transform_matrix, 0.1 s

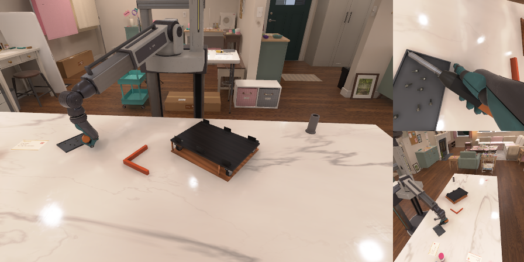R 665 -284 8, 33 -42 -84, -38 76 -53, 0, tips 66 96 79, 21 40 85, 5 32 79, -11 31 75, -28 38 72. Base. Camera 1412 296 573, -85 -8 -52, -9 100 -1
matrix: -0.863 -0.381 0.332 0.665 -0.497 0.759 -0.421 -0.284 -0.091 -0.528 -0.844 0.008; gripper: 0.000; thumb: 0.066 0.096 0.079; index: 0.021 0.040 0.085; middle: 0.005 0.032 0.079; ring: -0.011 0.031 0.075; little: -0.028 0.038 0.072
base: 0.000 0.000 0.000

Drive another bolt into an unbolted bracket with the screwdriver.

matrix: -0.861 -0.372 0.346 0.666 -0.495 0.765 -0.412 -0.284 -0.111 -0.527 -0.843 0.010; thumb: 0.064 0.095 0.080; index: 0.021 0.039 0.079; middle: 0.005 0.032 0.072; ring: -0.011 0.032 0.069; little: -0.028 0.037 0.070
